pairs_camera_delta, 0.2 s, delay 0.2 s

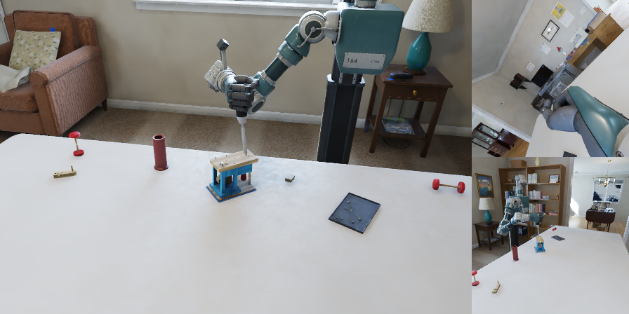R 69 -168 967, 88 23 -42, -48 44 -75, 0, tips 36 65 101, 20 41 65, 5 39 66, -9 34 65, -23 35 66. Base. Camera 662, 1 -86 -51

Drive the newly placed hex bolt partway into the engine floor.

position x=-2 y=-5 z=-1 rotation rx=-0.4 ry=+0.6 rz=-0.9 thumb thumb_x=-2 thumb_y=+2 thumb_z=-1 index index_x=+0 index_y=+5 index_z=-10 middle middle_x=-1 middle_y=+5 middle_z=-11 ring ring_x=+0 ring_y=+5 ring_z=-19 little little_x=+1 little_y=+6 little_z=-20 | base forward=+0 left=+0 turn_left=+0.0
